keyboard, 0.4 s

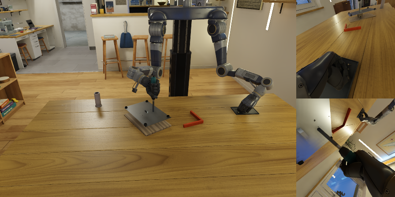R 29 476 1002, 11 12 -99, 96 23 14, 0, tips 35 63 103, 19 37 69, 5 36 69, -9 31 66, -21 29 64. L 594 678 1177, -29 92 28, 72 1 70, 0, tips 18 -39 106, 19 -52 108, 6 -43 74, -10 -40 66, -21 -39 60. Base. Camera 677, -1 44 90, 100 2 0

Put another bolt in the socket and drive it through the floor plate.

L> d1 r10 thumb 1 -3 -1 index 1 3 -2 middle 0 0 -4 ring 0 0 -4 little 1 0 -3
